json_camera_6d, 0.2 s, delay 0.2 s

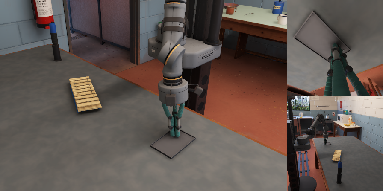R 115 136 976, 9 91 41, -73 -22 65, 4. Base. Camera 612, 1 -87 -49
{"arm": {"position": [0.115, 0.136, 0.976], "rotation": [-0.678, 0.356, -0.643, -0.730, -0.222, 0.647], "gripper": 0.004}, "base": [0.000, 0.000, 0.000]}

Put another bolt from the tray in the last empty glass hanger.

{"arm": {"position": [0.116, 0.134, 0.975], "rotation": [-0.678, 0.356, -0.643, -0.730, -0.222, 0.646], "gripper": 0.000}, "base": [0.000, 0.000, 0.000]}
